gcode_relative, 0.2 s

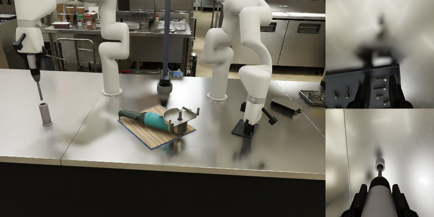R 457 -561 311, 19 1 -98, 0 -100 -1, 37. L 463 423 35, 0 0 -100, 79 -62 0, 28. Camera 1468 48 674, -88 -3 -48, -5 100 3

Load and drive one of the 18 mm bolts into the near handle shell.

T1 G91 G1 X0.0 Y0.0 Z0.0 A0.0 B0.0 C0.0 S0.0
T2 G91 G1 X0.3 Y0.0 Z-3.1
